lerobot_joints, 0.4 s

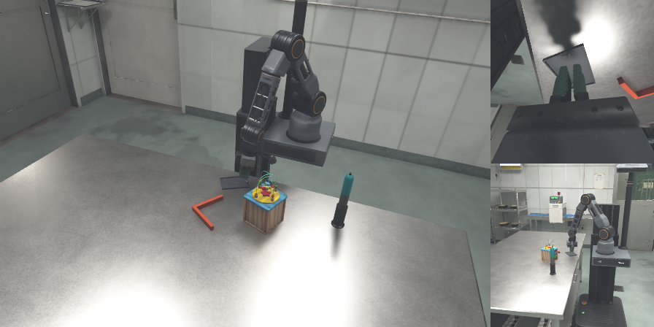R joints 116 29 131 -18 16 60, -109 -307 51, -11 -5 -99, 35 -94 1, 8. Torso joints 480. Base. Camera 270 -1441 872, -27 80 -54, 94 35 5
{"j1.pos": 116.2, "j2.pos": 28.6, "j3.pos": 131.2, "j4.pos": -17.6, "j5.pos": 15.7, "j6.pos": 60.0, "grip.pos": 9, "t1.pos": 480.0, "forward.pos": 0.0, "left.pos": 0.0, "turn_left.pos": 0.0}

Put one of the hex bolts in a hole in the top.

{"j1.pos": 116.2, "j2.pos": 31.9, "j3.pos": 130.5, "j4.pos": -21.2, "j5.pos": 13.4, "j6.pos": 64.7, "grip.pos": 10, "t1.pos": 480.0, "forward.pos": 0.0, "left.pos": 0.0, "turn_left.pos": 0.0}
